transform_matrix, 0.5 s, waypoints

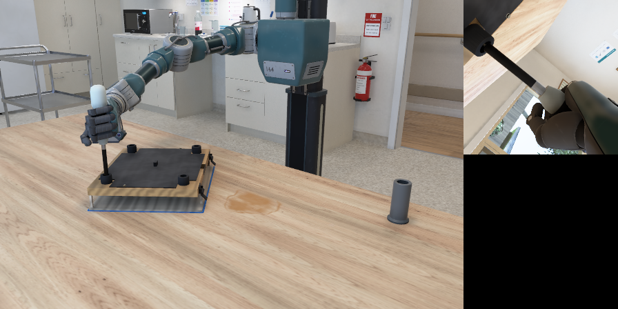R 882 42 194, 100 1 -9, -3 99 -14, 0, tips 35 64 102, 20 38 67, 5 37 67, -10 33 63, -22 32 59. Base. Camera 1328 961 472, -68 -66 -32, -69 72 -1
matrix: -0.088 -0.027 0.996 0.882 -0.142 0.990 0.014 0.042 -0.986 -0.140 -0.090 0.194; gripper: 0.000; thumb: 0.035 0.064 0.102; index: 0.020 0.038 0.067; middle: 0.005 0.037 0.067; ring: -0.010 0.033 0.063; little: -0.022 0.032 0.059
base: 0.000 0.000 0.000

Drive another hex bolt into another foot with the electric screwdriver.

matrix: -0.091 -0.014 0.996 0.881 -0.130 0.991 0.002 0.042 -0.987 -0.129 -0.092 0.189; thumb: 0.034 0.065 0.102; index: 0.021 0.046 0.057; middle: 0.006 0.045 0.060; ring: -0.011 0.042 0.055; little: -0.022 0.040 0.050
